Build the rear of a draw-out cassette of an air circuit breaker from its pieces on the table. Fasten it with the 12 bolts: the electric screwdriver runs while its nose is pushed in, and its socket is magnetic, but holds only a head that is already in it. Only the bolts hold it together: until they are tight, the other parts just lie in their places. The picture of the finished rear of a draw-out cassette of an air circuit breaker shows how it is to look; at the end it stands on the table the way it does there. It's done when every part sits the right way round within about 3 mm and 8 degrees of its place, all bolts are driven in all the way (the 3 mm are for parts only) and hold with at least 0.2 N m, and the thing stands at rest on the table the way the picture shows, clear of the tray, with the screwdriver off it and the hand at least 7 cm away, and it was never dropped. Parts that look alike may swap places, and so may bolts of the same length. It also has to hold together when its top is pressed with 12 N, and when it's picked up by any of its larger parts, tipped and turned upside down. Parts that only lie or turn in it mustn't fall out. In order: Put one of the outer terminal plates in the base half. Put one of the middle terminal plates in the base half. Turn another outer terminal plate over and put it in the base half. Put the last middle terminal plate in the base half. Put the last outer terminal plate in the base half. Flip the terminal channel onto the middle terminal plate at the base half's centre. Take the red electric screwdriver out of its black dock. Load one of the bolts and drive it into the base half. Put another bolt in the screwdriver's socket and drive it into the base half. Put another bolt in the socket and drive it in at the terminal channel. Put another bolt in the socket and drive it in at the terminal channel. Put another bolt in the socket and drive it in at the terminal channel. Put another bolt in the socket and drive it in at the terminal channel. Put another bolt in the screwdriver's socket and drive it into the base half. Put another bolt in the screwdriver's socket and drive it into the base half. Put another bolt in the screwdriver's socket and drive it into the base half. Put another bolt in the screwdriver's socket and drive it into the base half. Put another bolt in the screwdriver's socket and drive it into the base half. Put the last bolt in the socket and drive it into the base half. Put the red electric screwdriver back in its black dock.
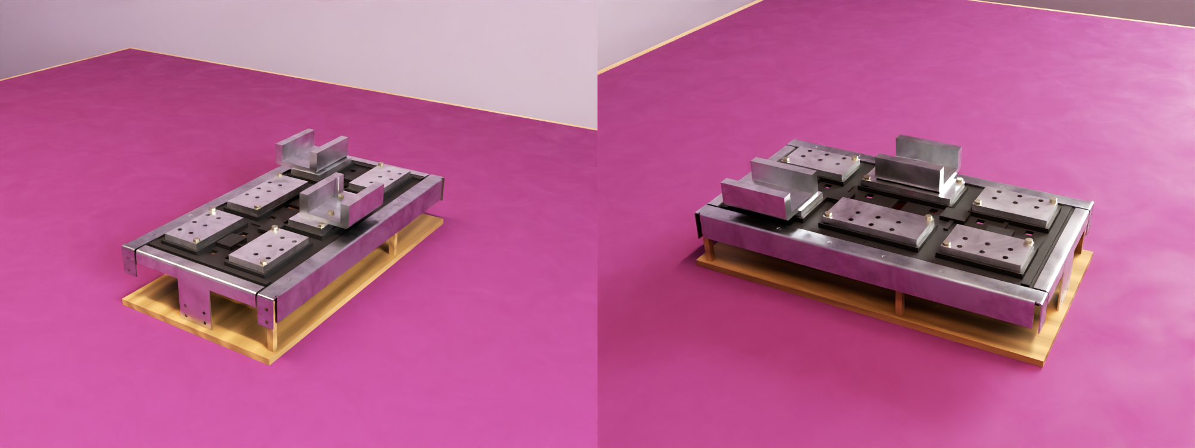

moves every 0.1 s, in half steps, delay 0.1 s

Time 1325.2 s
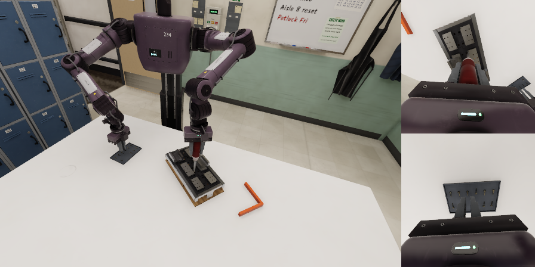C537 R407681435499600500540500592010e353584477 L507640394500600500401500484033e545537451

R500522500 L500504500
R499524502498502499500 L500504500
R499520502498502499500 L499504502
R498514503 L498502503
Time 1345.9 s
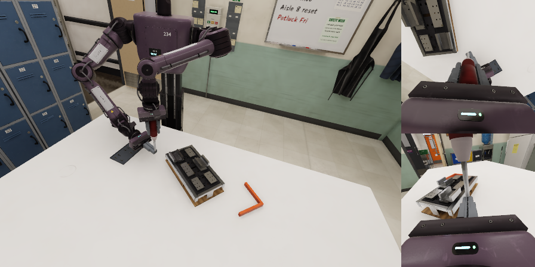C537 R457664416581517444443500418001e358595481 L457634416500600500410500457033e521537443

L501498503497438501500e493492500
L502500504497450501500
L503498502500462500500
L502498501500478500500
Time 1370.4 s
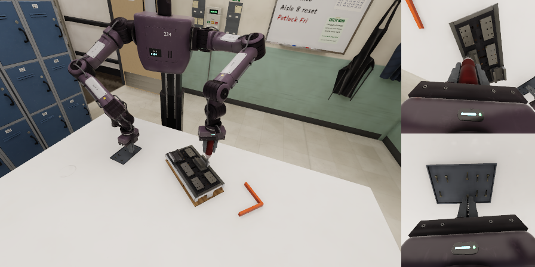C537 R419684436500600500536500593002e361589475 L522644404500600500401500484033e559541460

R501488503 L496496502
R499492502 L497496501
L498496499
L499496502
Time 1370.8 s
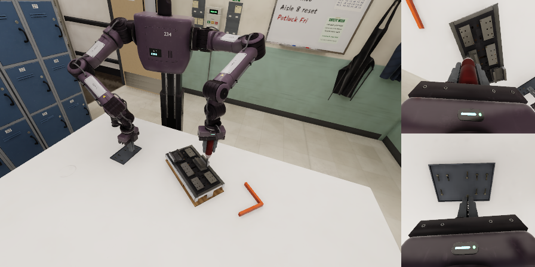C537 R419682436500600500536500593002e361588474 L522644404500600500401500484033e559541459

L499498504
L499500504
L498504506
L498506506
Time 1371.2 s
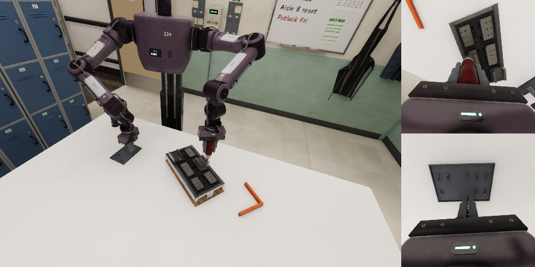C537 R419682436500600500536500593002e361588474 L522644404500600499401500484033e559541460

L498510506
hold
L501508506
hold
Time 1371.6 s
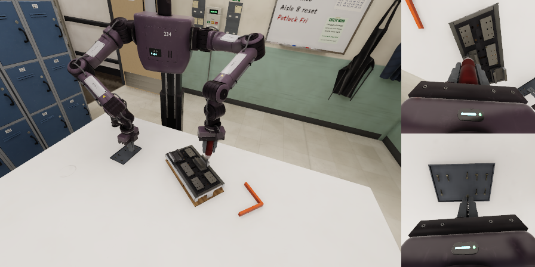C537 R419682436500600500536500593002e361588474 L522645404501600499401501484033e559541459

hold
L500506507
hold
L498506506
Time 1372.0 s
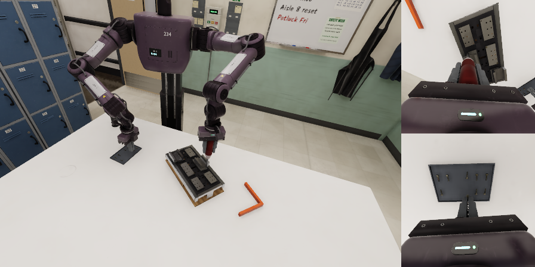C537 R419682436500600500536500593002e361588474 L522645404500600499401500484033e559541460

hold
L498506503
R499498502
L499506504
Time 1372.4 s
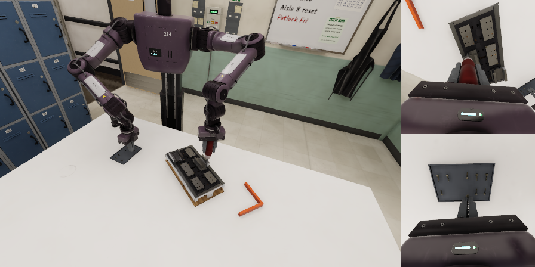C537 R419682436500600500536500593002e361588474 L522645404501600499401501484033e559541459

L502506504
hold
L503506507
L502508508
